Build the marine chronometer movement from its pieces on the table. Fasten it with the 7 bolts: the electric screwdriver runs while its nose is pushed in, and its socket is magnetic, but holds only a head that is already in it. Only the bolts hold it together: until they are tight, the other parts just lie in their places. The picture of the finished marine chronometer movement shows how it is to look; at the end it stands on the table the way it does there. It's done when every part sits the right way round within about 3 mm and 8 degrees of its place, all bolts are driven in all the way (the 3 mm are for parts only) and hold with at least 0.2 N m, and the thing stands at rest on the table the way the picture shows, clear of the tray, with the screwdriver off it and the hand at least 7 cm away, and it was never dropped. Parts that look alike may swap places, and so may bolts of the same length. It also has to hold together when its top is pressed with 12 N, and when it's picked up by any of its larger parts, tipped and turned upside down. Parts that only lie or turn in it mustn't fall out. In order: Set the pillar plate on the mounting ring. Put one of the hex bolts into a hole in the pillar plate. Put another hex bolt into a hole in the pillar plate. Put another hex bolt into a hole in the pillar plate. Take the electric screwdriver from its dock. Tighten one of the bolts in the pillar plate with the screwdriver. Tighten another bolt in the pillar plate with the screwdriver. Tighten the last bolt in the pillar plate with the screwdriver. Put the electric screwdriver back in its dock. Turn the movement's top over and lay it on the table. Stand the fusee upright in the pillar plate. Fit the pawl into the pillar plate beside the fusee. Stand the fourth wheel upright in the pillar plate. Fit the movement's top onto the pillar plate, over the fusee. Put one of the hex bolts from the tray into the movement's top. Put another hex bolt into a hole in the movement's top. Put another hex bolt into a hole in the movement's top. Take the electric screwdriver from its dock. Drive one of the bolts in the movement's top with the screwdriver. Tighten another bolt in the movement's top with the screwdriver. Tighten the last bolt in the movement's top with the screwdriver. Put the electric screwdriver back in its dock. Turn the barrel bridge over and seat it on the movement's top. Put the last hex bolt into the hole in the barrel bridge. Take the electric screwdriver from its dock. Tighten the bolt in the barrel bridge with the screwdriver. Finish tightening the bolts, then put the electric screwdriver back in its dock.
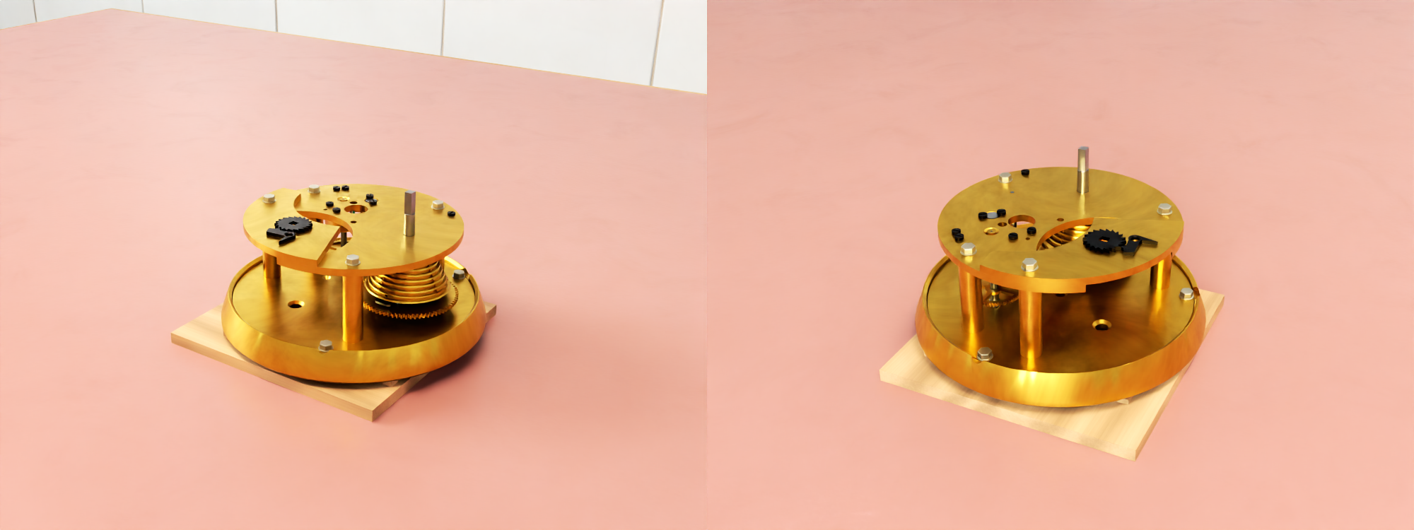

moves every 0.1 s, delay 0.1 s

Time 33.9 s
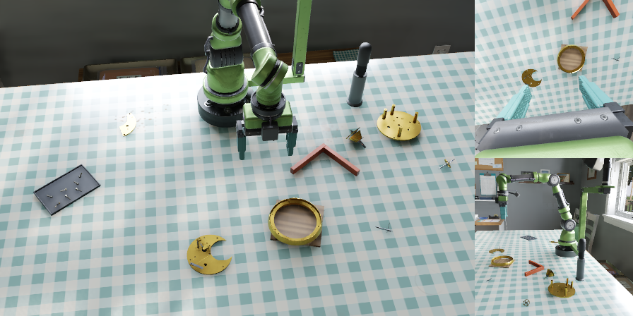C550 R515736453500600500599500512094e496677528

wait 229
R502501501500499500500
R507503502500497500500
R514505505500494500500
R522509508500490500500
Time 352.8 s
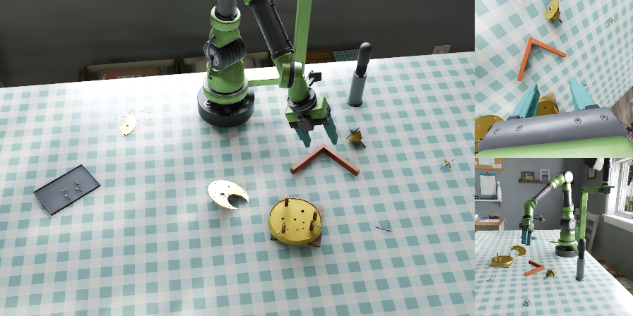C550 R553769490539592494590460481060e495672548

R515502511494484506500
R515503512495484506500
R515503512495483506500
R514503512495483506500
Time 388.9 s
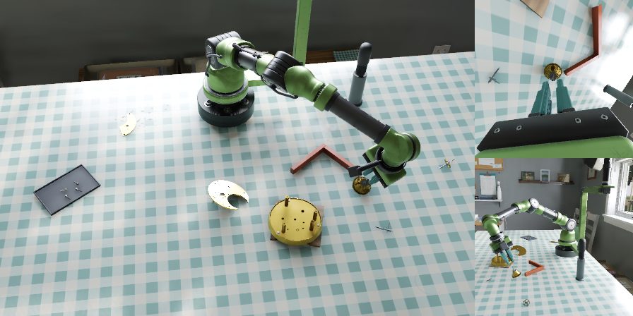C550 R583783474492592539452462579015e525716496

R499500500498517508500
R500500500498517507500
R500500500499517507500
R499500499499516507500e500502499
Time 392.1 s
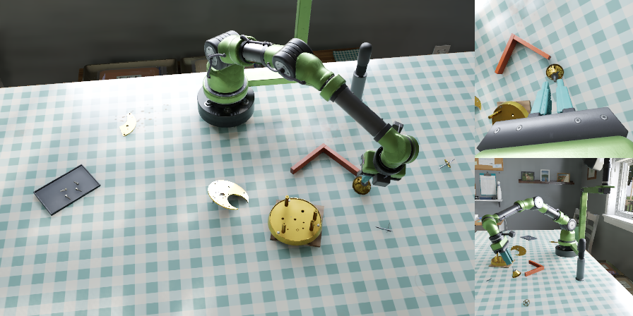C550 R582784473492592539597516484015e530712501

R500501500498516507500
R499500500498516507500
R499499499498517507500
R500499499499517507500
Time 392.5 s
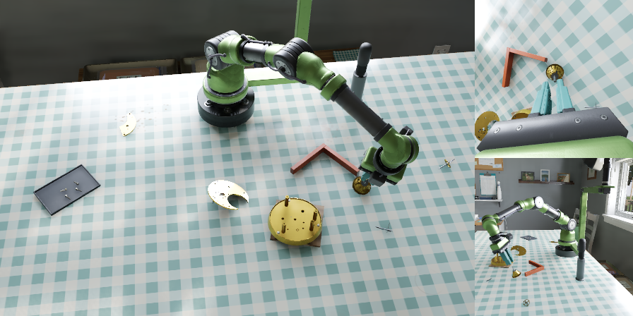C550 R581784473491592539589524462015e531712502

R500500500499517507500
R499501500498517507500
R499500500498517507500
R500499500499516507500
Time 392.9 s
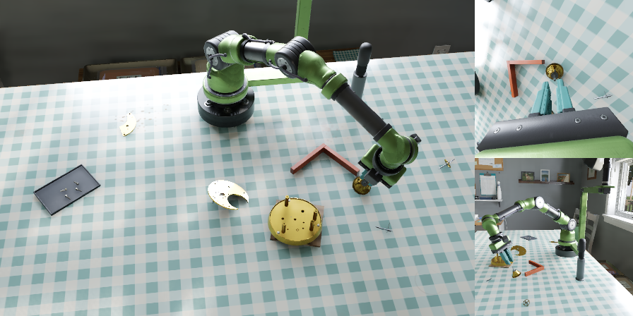C550 R581784473492592539573532440015e532711503

R500500499499516507500
R500500500498517507500
R500500500498517507500
R500500500499515507500
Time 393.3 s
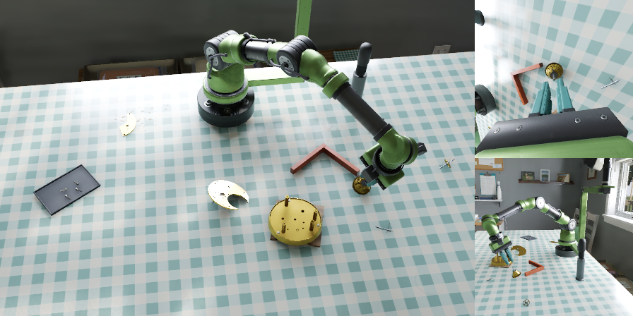C550 R581784473492592538549537421015e533711505

R500501500499513506500
R500501500499510504500
R500500499499506502500
R500499500500503501500
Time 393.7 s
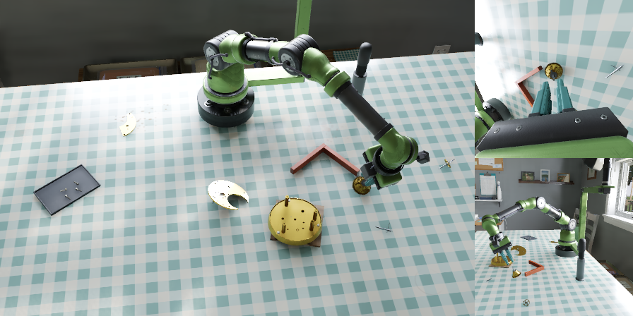C550 R581784473491592539532539414015e534711505

hold
R500500500
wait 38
R500501500
R500503500
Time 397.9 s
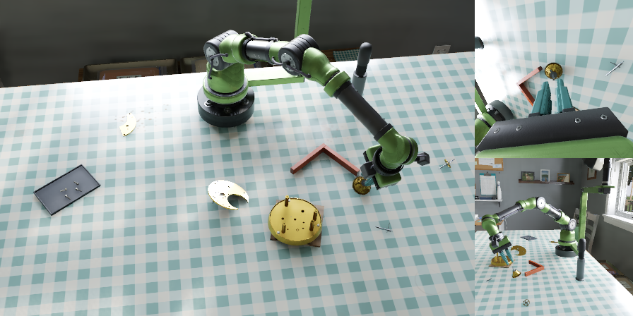C550 R581784473491592539530540413015e534711505

R499505502500499500500
R498507503
R498509504500499499500
R498512505
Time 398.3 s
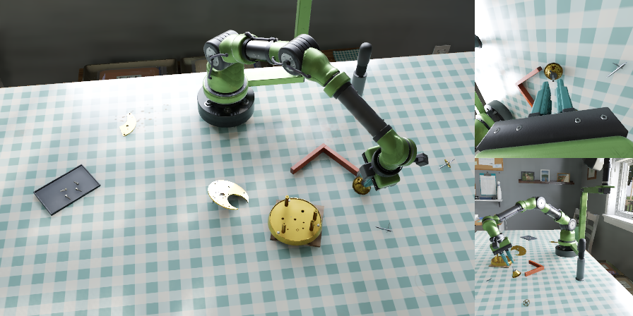C550 R580786474491592539531539413015e534711505

R499512504500500499500
R499510504
R499508503
R500507503
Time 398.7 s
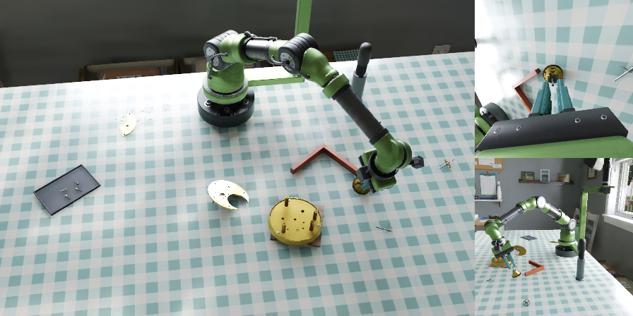C550 R580791475492592539532539414015e534710505

R499506502
R499504501
R500502500
hold
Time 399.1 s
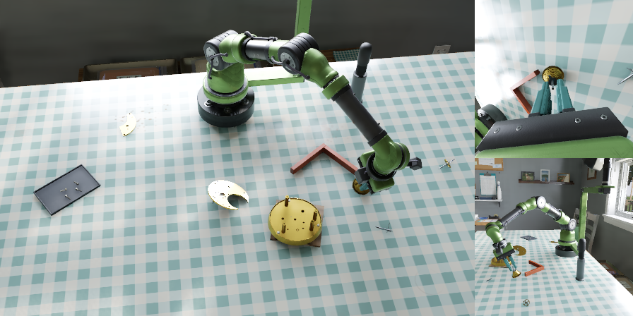C550 R580793476492592539532539414015e534711505

hold
R500500500500500500485
hold
hold
hold
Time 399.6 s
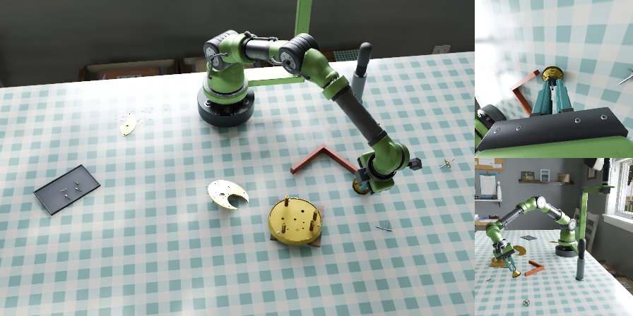C550 R580793476492592539531539414006e534711505

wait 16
R500498500
R500494501
R498489500499500500500
R496486497497501500500
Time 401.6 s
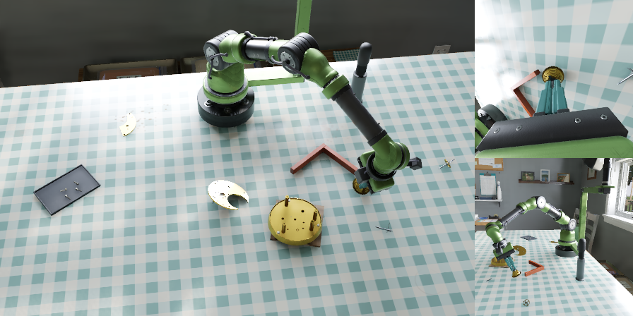C550 R580792476492592539531539414005e534710506

R493483494495504500500
R490481492492506501500
R487482490489507501500
R484483489488509500500
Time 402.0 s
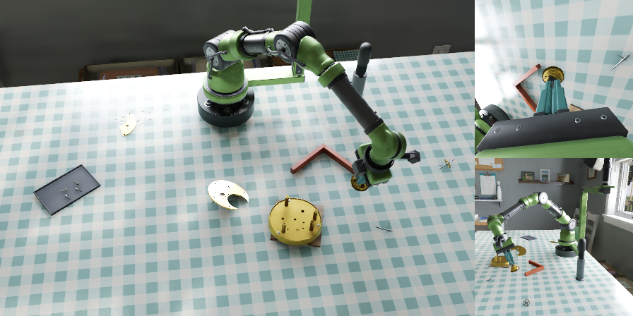C550 R576784474494595529526530408005e529700511

R482483488487510499500
R481484487486510499500
R483485489488508499500
R486487491490507499500
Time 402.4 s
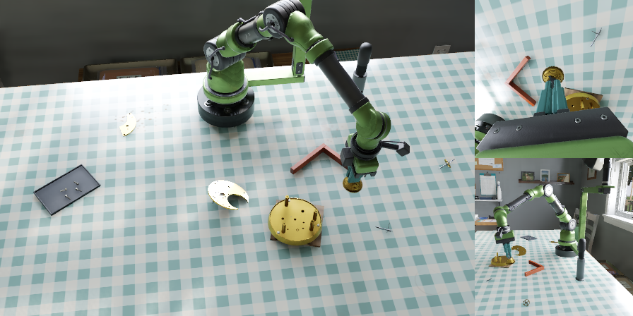C550 R569778469498599513513513402005e524692517

R490490493492506499500
R493494496495504499500
R496496498
hold
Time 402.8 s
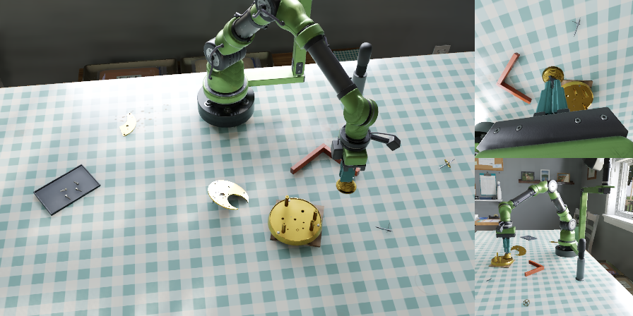C550 R564774466500600501505500400005e520687522

hold
hold
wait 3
R500500500499500500500
hold
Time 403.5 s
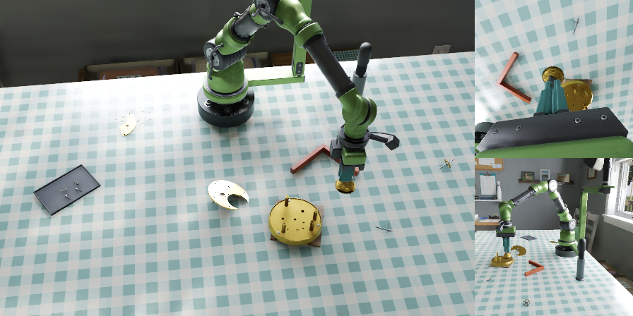C550 R564774466500600500505500400005e520686522

hold
hold
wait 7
R497499499
R491499496
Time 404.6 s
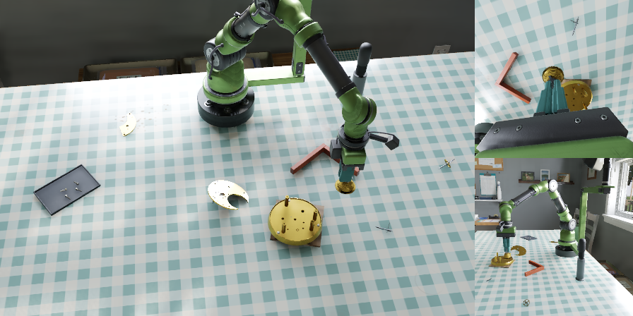C550 R564774466500600500505500400005e520686522

R484499492
R477499489
R469500486
R461500483
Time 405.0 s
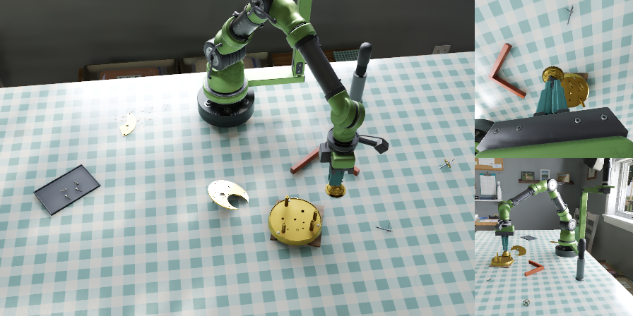C550 R556774462500600500505500400005e517685522

R457500483499500500500
R455500485
R458502488e481496497
R463504490
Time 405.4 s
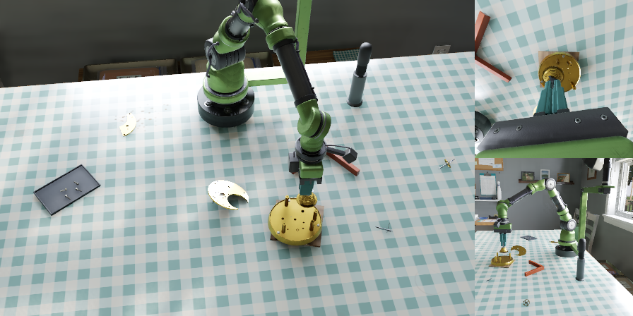C550 R535774454501600499505499400005e508683520

R472510493499500500500
R481515495
R489517498
R495517499
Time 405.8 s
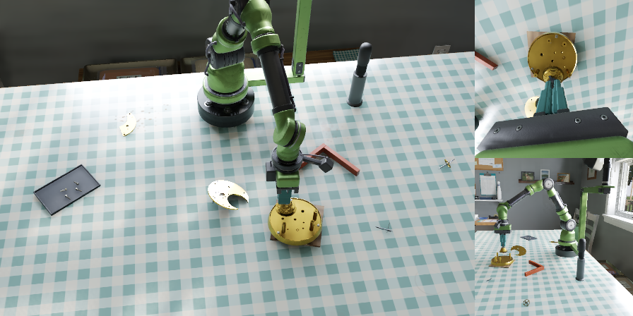C550 R526779452501600498505498400005e506684518

R499514500
R500509500
R501504500
hold
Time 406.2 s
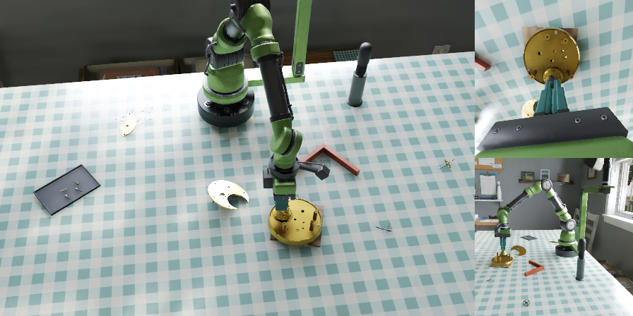C550 R525785452500600498505498400005e506685516

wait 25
R500500500
R500501500
R500502500
R500502500
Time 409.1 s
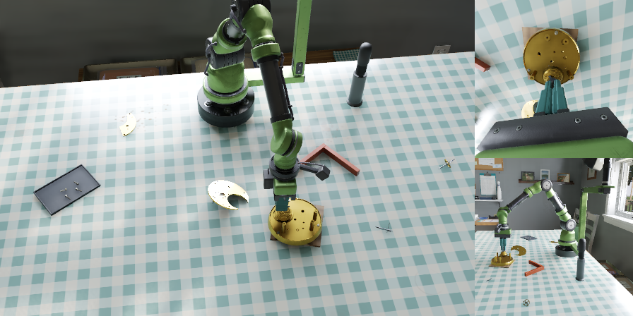C550 R526785452501600498505498400005e506685515

R500502500
R500502500500500499500
R501502500
R501502500
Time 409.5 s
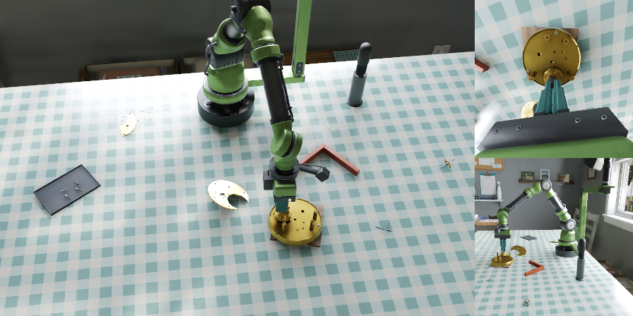C550 R526787452501600498505498400005e506686515

hold
R500501500
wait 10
R499500500500501500500
R499500501
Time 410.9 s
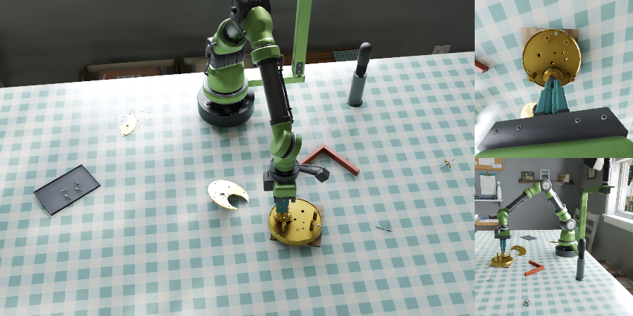C550 R526787452501600498505498400005e506686515

hold
hold
R499501500
hold
R499501499
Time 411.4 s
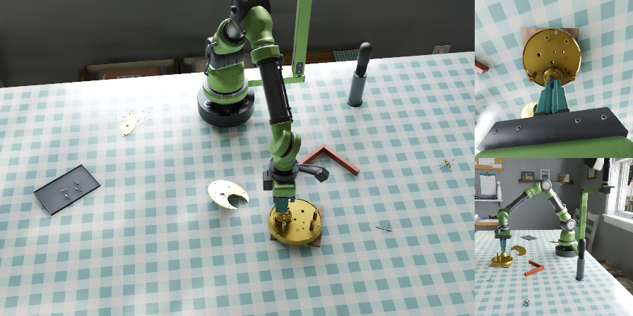C550 R526787452502600498504498400005e506686515

R500500499500500501500
R501499498
hold
R501499499
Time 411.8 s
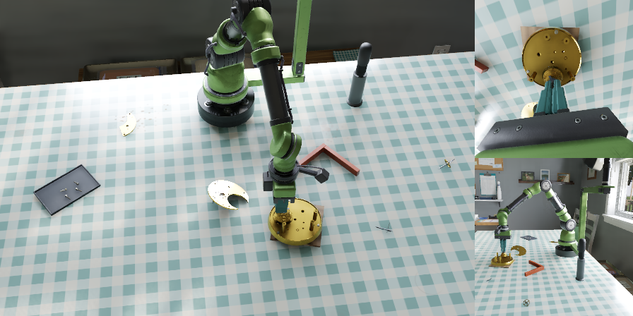C550 R525787452501600499504499400005e507686514

hold
hold
R501499500
hold
R501499501
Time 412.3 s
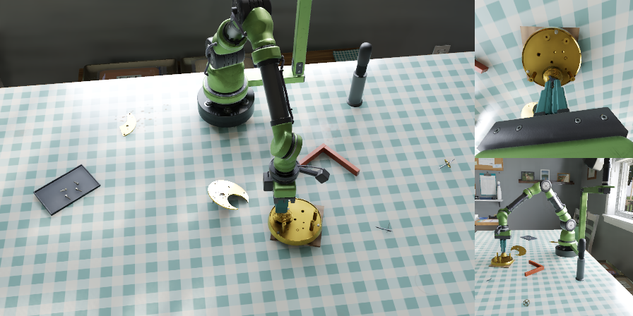C550 R526787452500600498504498400005e507686515

hold
hold
R500500501
R499500501
hold
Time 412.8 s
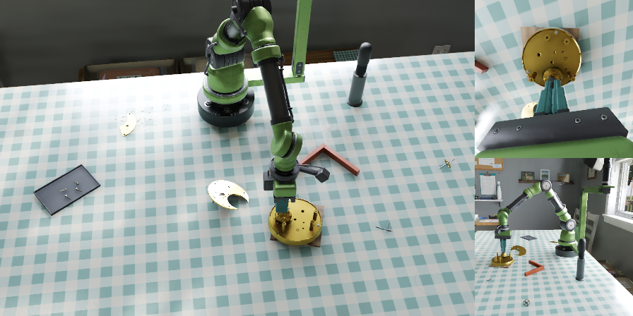C550 R526787452501600498504498400005e507686515

hold
R500500499
hold
R501500499
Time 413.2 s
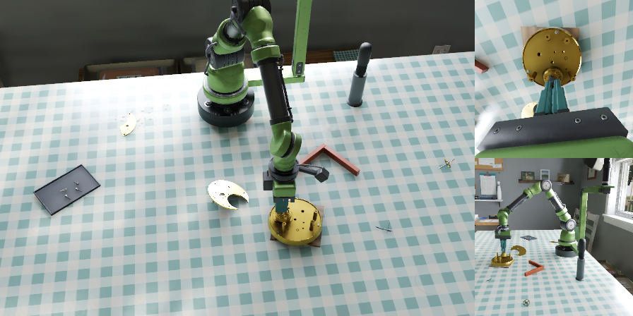C550 R526787452501600498504498400005e506686515

hold
R501500500500500500500
hold
hold
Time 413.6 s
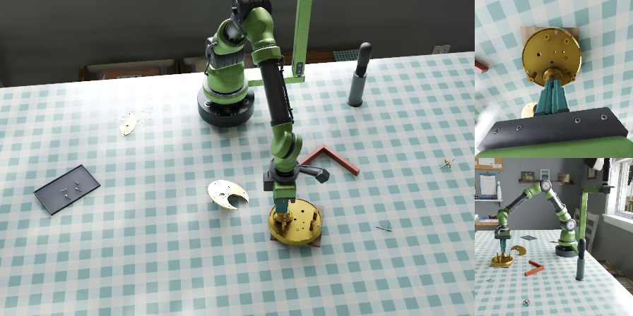C550 R526788452500600498504498400005e507686514

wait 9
R500500500
R500501500
R500502500
hold
R501501499
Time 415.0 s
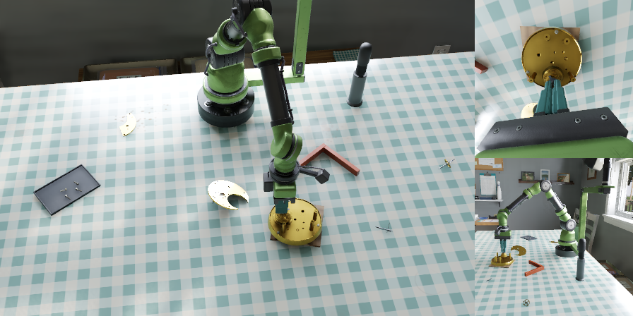C550 R526788452500600498504498400005e507686514

hold
hold
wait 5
R500501500500500500509
hold
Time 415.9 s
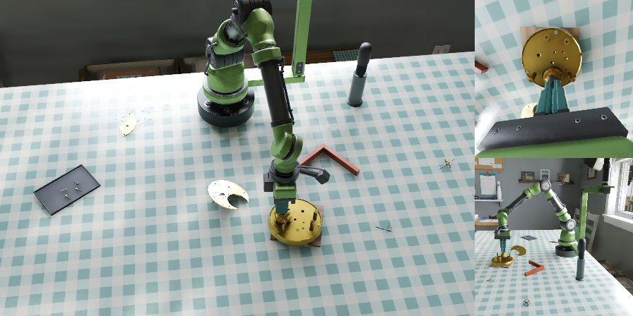C550 R526788452500600499504499400005e507687514

hold
R500500500
R500500500500500500509
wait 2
R500500499
R500501499499500500514
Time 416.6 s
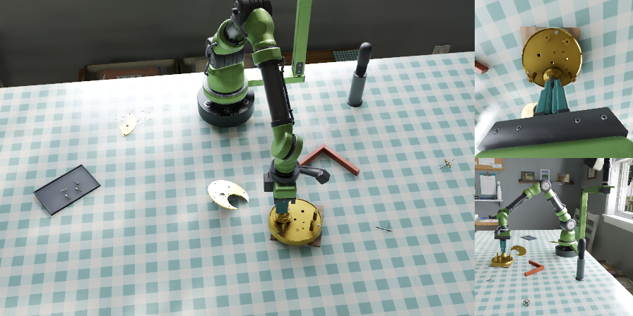C550 R526788452500600499504499400005e507687514

R500501499499500500508
R500500501500500500497
R500498501
R500496501
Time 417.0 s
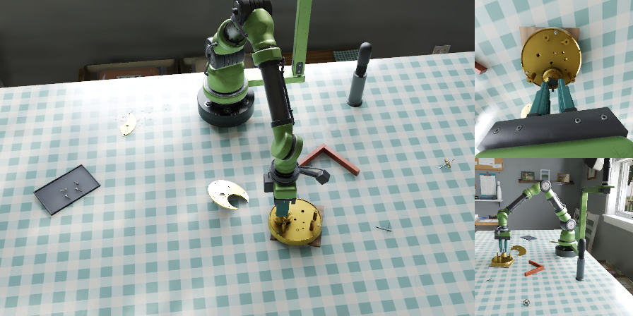C550 R526788452500600498504498400019e507687514

R500492500500500500497
R499489500
R499487499
R499488499500500500509
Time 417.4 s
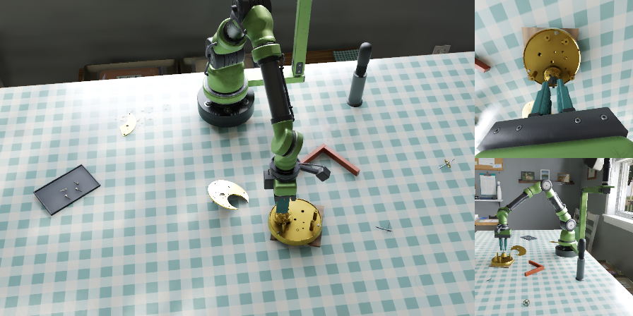C550 R526785452500600498504498400016e506685516

R500490500
R500493500
R500496500500500500497
hold
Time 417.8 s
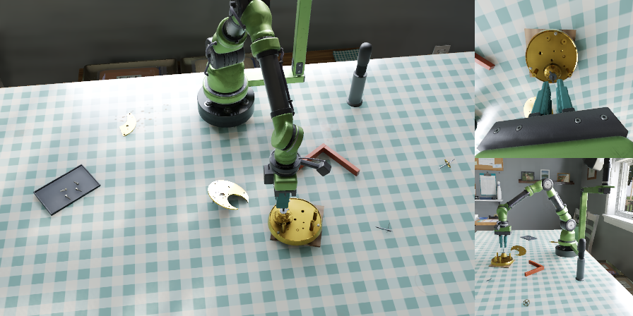C550 R526781452500600498504498400015e506684517

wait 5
R500500500500500500504
hold
hold
hold
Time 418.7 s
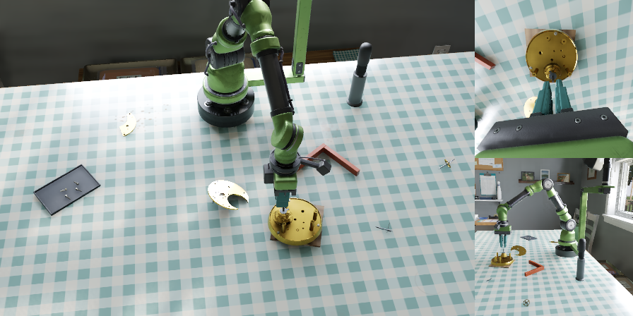C550 R526780452500600498504498400012e506684517

R500500500500500500503
R500500500500500500497
hold
hold
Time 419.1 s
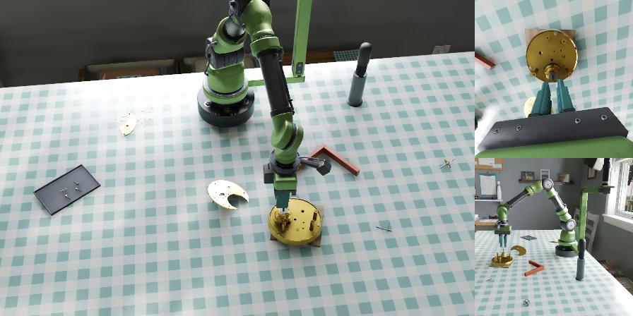C550 R526780452500600498504498400016e506684517

hold
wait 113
R504501499500501499500
R510501498500502499532
R520501496499503498500
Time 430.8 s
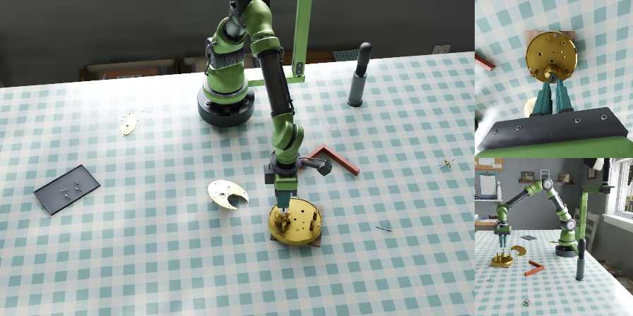C550 R527781451501600498503498400013e506684517

R530502494499505497500
R540503494499507495500
R547504493499509494500
R551505494499509494500
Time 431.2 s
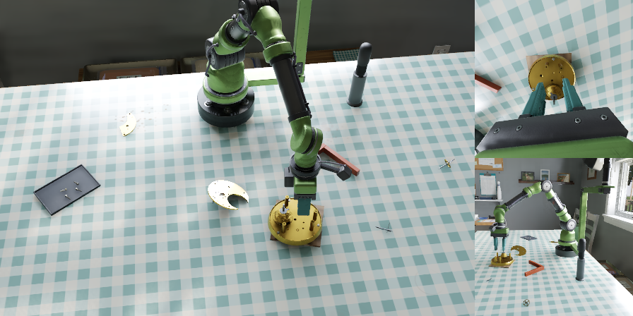C550 R544782449507600496492497400045e512688514

R552505495499509494500
R551504496499509494500
R551504498499508493500
R552504500499508493500
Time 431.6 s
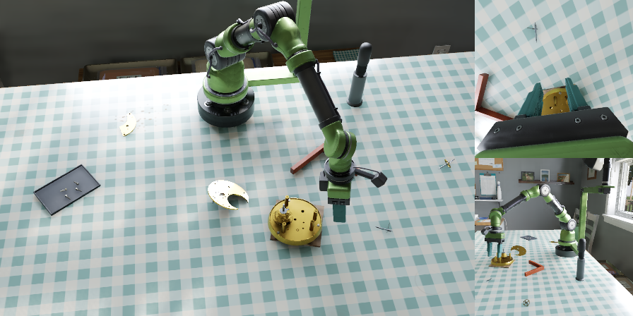C550 R564784447514599494480497402045e519693512

R552505501499509494500
R547504503499508494500
R541503504500506495500
R532502502500505496500
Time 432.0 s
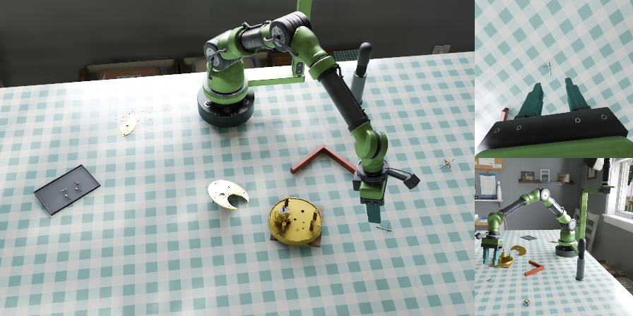C550 R585786448522597491468499405045e529700511

R522502501500504497500
R512501501
hold
hold
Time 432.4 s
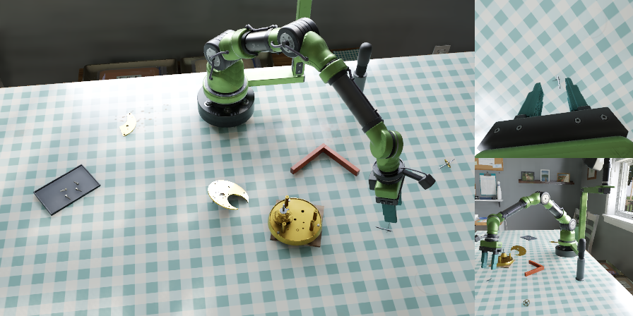C550 R594786449525596491464500407045e533704511

hold
hold
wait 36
R500500500499500499500
R499501499499500497500
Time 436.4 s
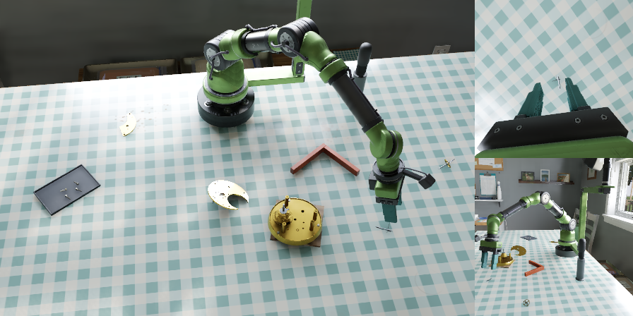C550 R593786449525596490464500407045e533704511

R497502499498501495467
R495505500497501493500
R494507501496501489500
R493509501494501486500
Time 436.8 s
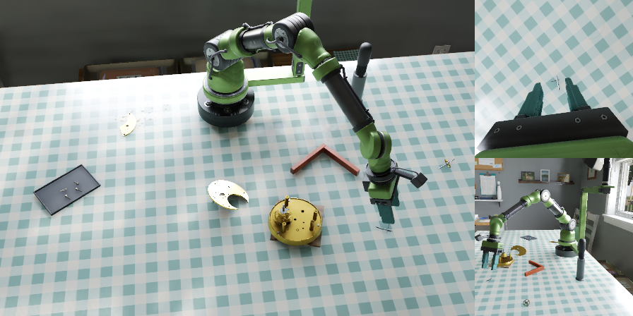C550 R592788449533593486463500407045e530701511

R492509502493501485500
R491509502493500484500
R490509501494500484500
R490509501494501485500
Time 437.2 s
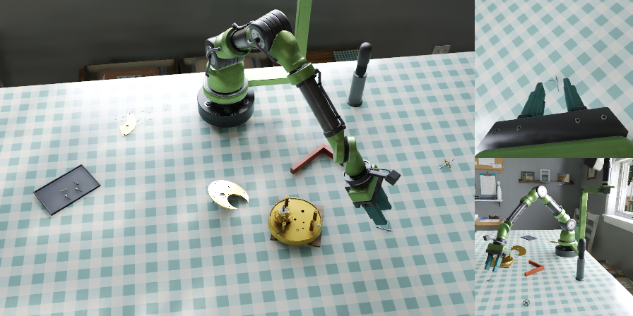C550 R588793450556579477462500407023e512697504

R491508502494501486500
R492505502494501487500
R494502500495501488500
R497501500497500492500
